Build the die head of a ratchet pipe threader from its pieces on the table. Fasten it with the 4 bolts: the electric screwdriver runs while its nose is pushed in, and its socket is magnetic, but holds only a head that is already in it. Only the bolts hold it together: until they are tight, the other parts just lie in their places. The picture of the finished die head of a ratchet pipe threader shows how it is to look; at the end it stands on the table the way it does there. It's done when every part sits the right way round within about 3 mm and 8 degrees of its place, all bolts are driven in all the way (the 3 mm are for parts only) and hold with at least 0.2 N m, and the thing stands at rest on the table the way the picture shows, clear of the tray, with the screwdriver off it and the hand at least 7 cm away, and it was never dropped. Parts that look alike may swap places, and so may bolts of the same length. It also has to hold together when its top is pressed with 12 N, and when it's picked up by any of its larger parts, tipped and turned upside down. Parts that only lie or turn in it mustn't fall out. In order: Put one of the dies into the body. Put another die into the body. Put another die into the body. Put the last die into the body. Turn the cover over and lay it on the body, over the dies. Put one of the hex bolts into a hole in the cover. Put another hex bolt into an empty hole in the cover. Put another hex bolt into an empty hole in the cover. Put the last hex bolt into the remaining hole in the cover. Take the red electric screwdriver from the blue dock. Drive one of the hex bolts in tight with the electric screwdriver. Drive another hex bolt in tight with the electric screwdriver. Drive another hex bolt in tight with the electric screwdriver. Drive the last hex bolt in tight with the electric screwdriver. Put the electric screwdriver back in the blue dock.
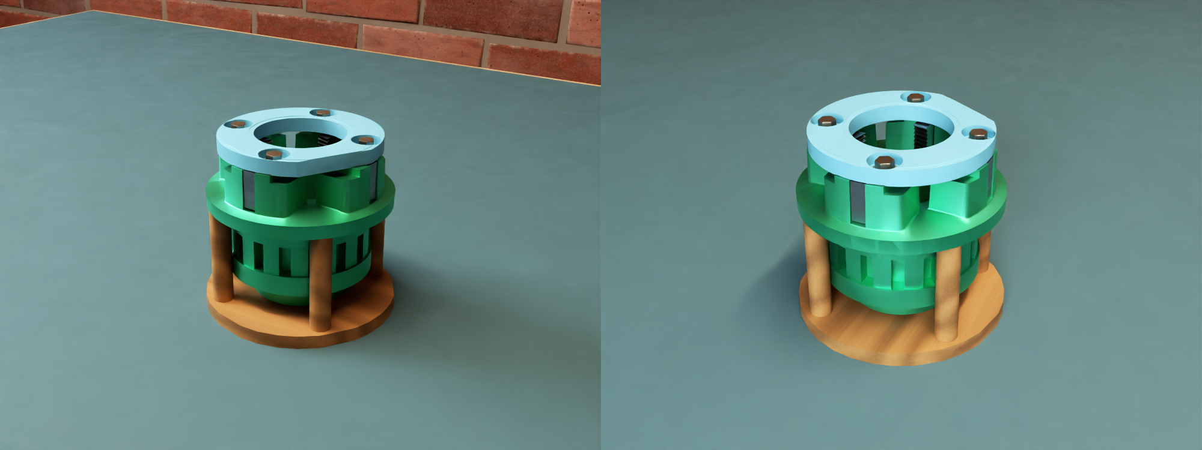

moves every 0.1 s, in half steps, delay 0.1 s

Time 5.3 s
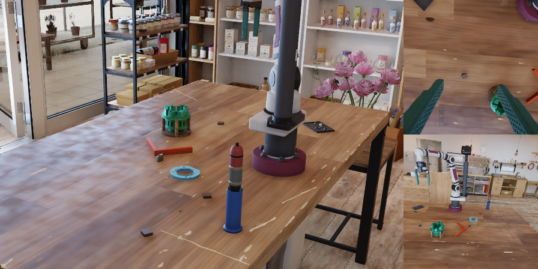C519 R546574739499600500450499413080

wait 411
R500498500
R500492500
R500484500
R500474500
R500468500500504500500
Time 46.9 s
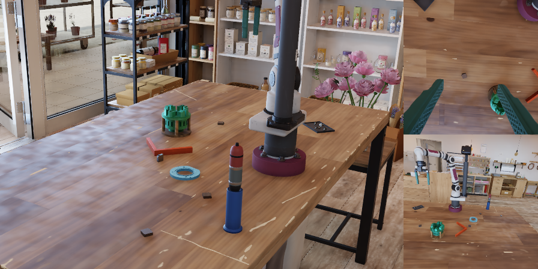C519 R547572739499600500450499413080

R498470502498512500500
R495480503496522499500
R493494505494532501500
R492508507492544500500
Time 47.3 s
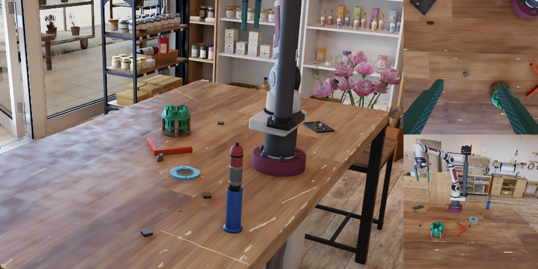C519 R546566739500600499443499418080

R492522509490554498500
R490532508491560496496
R486536507489562496500
R486536507489564496493
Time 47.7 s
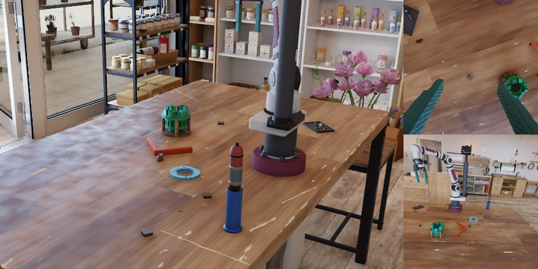C519 R544570741499600492416495446080

R488536508489564494500
R490538508490564492497
R490540510490562490500
R487540512490562490497
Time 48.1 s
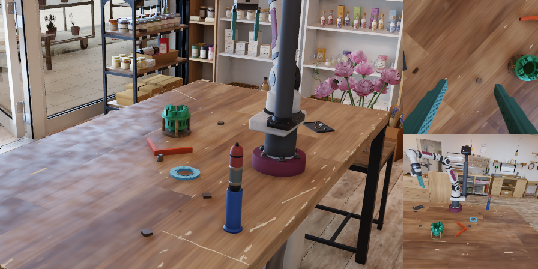C519 R542578743499599483400497491070

R487540512490562488500
R488538510490562488497
R488538508491562486500
R488538510489562485496
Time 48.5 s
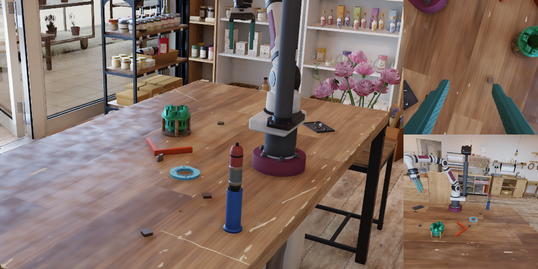C519 R539587745499597476407508536064

R488538510489562483500
R488540510492562482497
R488542510492562482500
R490542510492560482497
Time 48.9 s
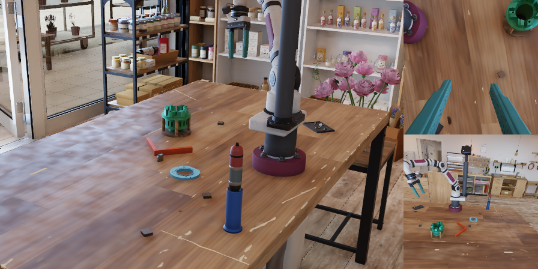C519 R536595747499595469434523572057

R490542510490560479500
R488542510491560477497
R488544510492560478500
R489544512493560476497
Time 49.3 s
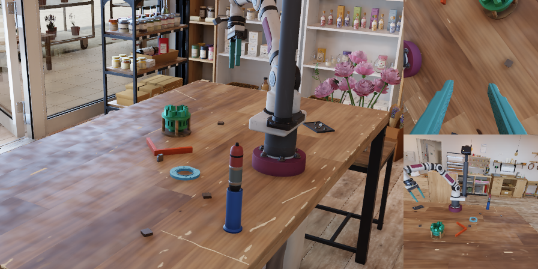C519 R534605749498592462476537590051

R488546510493560476500
R486546507493558476497
R486546509493558474500
R487548512493558474496
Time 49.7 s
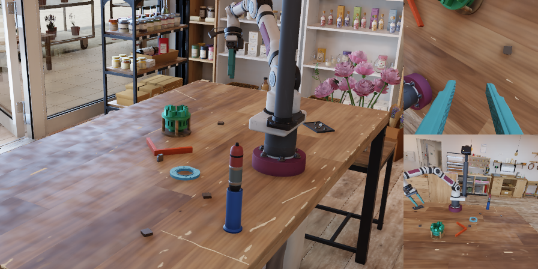C519 R531614751497590457524542587045

R489550512493558474500
R490550510494558472500
R492550510494558472500
R492552510496558472500
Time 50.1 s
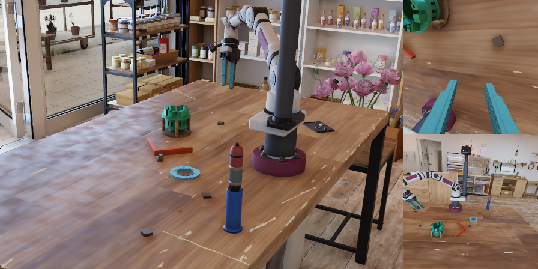C519 R529625753496588453566538565041

R489552512496558471500
R487552514496558471503
R486552515496558472500
R487552514496554472500
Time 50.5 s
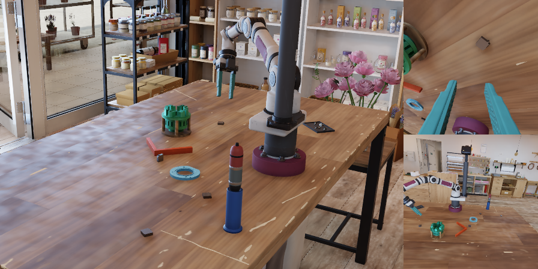C519 R527636755495587451593522529041

R489552512497548475496
R490550510498538481500
R492542507499528487500
R495532505500518492507
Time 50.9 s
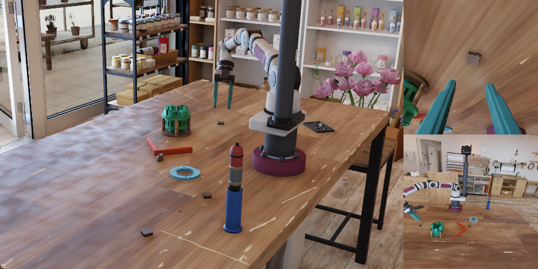C519 R524647757493586450600505494043

R497522503501508496500
R498514500
R500506500
hold
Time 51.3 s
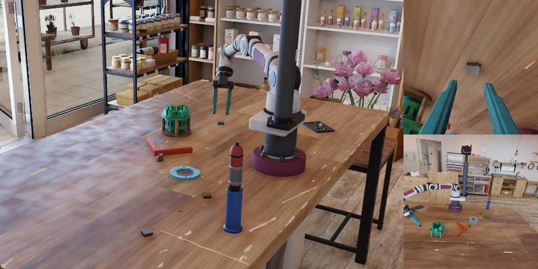C519 R523653758492586450599501486040

hold
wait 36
R500504500500500500503
R502508498
R502516498500500498494
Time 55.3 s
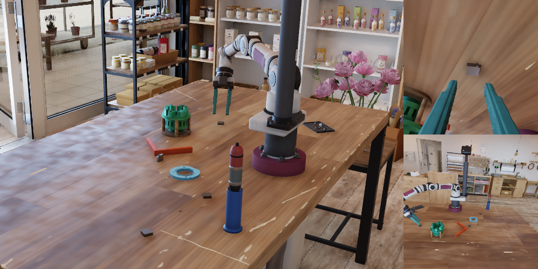C519 R523653758492586450599501486040

R504526499
R502532498
R502530498502498500500
R500524498
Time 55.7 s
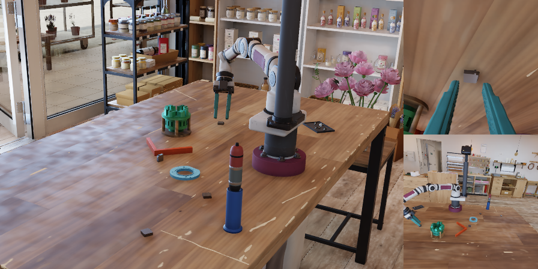C519 R524658757493586450599500486034

R500516500
R500510502
hold
hold
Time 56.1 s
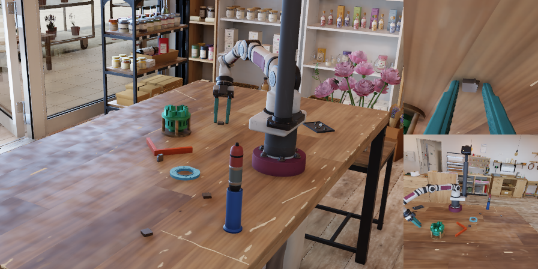C519 R524662757493587451599500487034

R500502500500500500466
hold
hold
hold
hold
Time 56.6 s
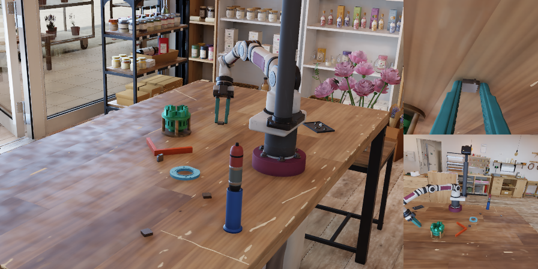C519 R524662757493587451599500487024

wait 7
R500500500
R502496500
R502488500
R502476500
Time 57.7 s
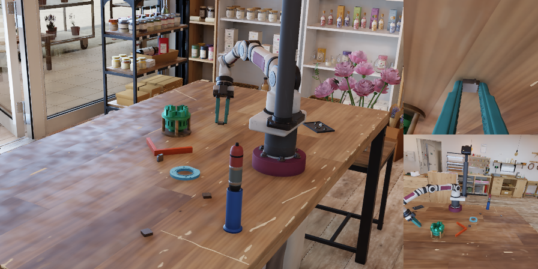C519 R524662757493587451599500487024

R502466500
R500464500501496506500
R500466498499490514500
R499472496499484524500
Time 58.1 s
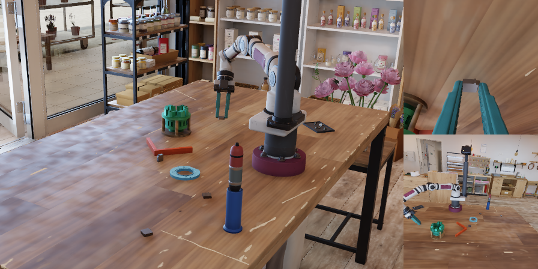C519 R525655757492587451599502488024

R499478496501476533500
R497488495503470542500
R497496497506468548500
R495498497511468554500
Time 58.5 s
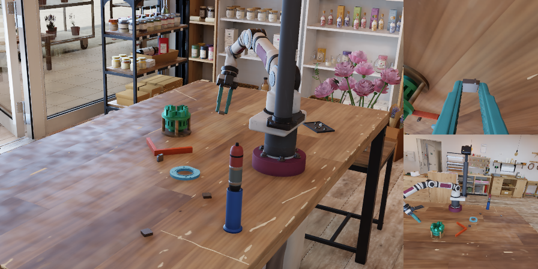C519 R524651757481584450597525505023

R496498499515468554500
R496500499519470555500
R498500500521472554500
R498498502525474553500
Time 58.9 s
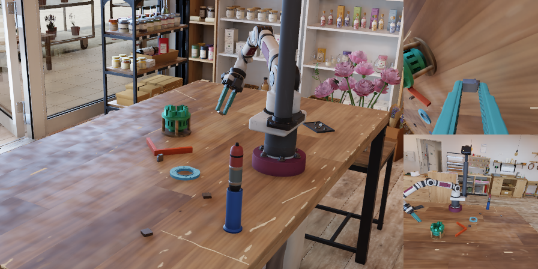C519 R523651756460578452576558530023

R498498502530476551500
R500500500534480550500
R502500500538482549500
R500498500543482546500
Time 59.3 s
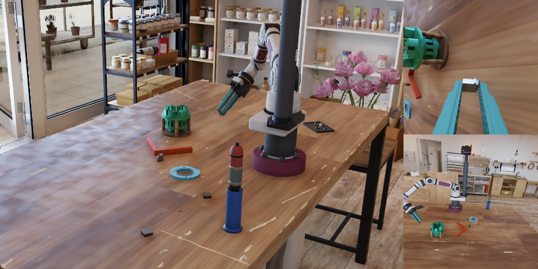C519 R523651757439568459543571555023

R500498500546484543500
R500500502549488537500
R501500504554490534500
R501502504557492529500
